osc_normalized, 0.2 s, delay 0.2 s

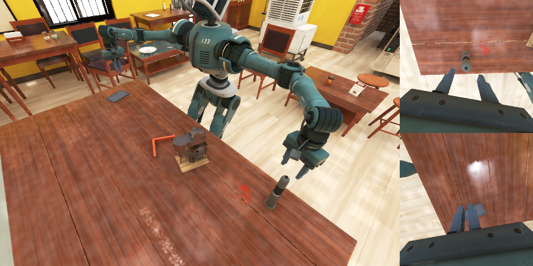R 471 -339 277, 0 1 -100, 100 0 0, 10. L 343 728 269, 3 0 -100, -25 -97 0, 52. Base. Camera 802 780 766, -48 -53 -70, -75 66 1

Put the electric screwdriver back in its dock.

done
